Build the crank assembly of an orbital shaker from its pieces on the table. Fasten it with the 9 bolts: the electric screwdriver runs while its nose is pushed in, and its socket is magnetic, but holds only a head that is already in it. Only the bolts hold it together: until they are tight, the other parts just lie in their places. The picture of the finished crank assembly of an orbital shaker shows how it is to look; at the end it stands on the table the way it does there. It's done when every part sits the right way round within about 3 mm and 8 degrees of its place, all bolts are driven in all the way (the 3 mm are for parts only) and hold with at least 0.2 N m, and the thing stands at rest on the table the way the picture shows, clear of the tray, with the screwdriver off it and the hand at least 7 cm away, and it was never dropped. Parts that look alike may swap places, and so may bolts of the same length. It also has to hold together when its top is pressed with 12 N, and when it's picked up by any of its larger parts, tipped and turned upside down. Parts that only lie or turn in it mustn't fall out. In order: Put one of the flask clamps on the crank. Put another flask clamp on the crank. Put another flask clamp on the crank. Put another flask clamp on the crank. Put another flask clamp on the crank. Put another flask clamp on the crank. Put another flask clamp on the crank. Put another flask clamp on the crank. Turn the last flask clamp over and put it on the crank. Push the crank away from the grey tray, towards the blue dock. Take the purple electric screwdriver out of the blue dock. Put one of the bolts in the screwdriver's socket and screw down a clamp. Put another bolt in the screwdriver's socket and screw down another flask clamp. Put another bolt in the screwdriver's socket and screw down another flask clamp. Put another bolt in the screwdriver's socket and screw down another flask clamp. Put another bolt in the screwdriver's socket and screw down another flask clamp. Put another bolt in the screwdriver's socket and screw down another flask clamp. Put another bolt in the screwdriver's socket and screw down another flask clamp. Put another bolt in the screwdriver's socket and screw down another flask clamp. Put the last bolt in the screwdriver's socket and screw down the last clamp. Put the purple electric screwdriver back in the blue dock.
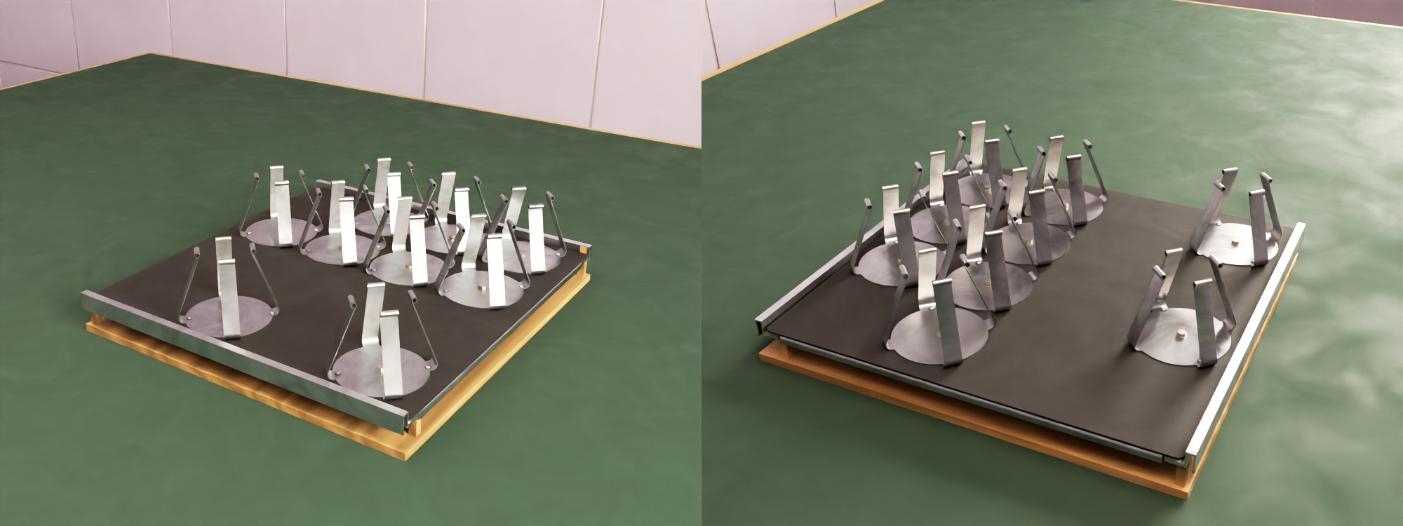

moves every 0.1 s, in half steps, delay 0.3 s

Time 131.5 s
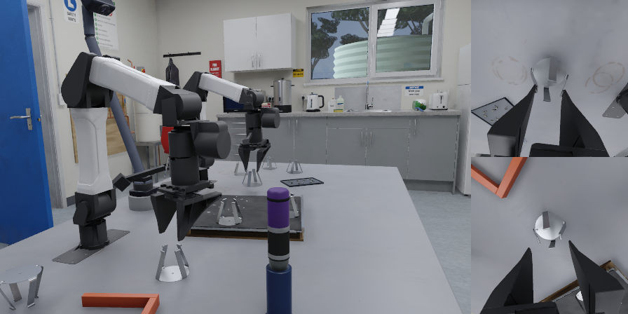C510 R467571417502600501428501569059 L514569562501600506410498543042

hold
hold
hold
hold
hold
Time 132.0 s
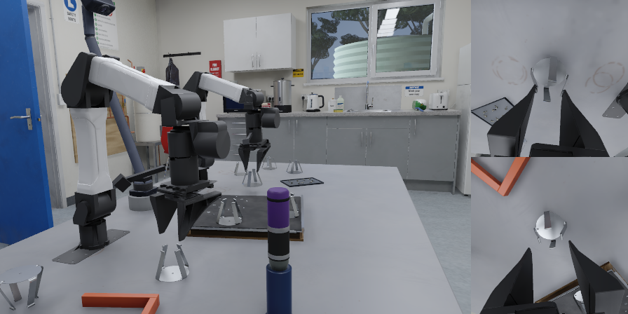C510 R467571417502600501426501567059 L514569562501600506410499543042

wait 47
L495496493499510503500
L492496486497520503500
L490492474497540503500
L487488462495560504500
L487486451494578502500
L488484449496590500500
L485486446496598500500
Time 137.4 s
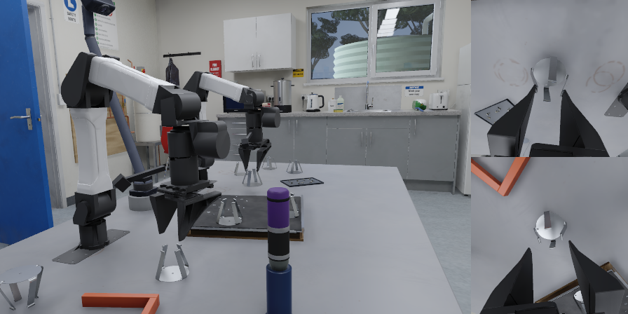C510 R467571417502600501426501567059 L513569560501600506412498548042

L482486445494604500500
L480486444494606502500
L480484444494608502500
L480486445496608500500
